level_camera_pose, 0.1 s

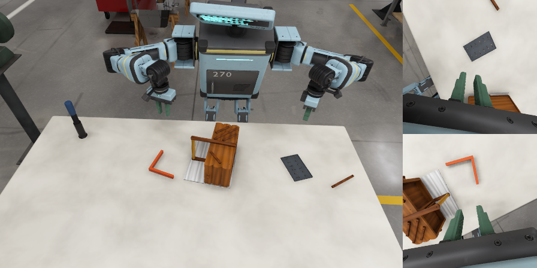R -166 771 891, 0 100 0, -92 0 39, 27. L 455 770 861, 1 100 0, -47 0 -88, 17. Base. Camera 1823, 0 71 70, 100 0 0
R459693473500600500408500539027 L614693465501600500453500412017 B500500500

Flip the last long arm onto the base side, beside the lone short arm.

L617692463501600500454500411017
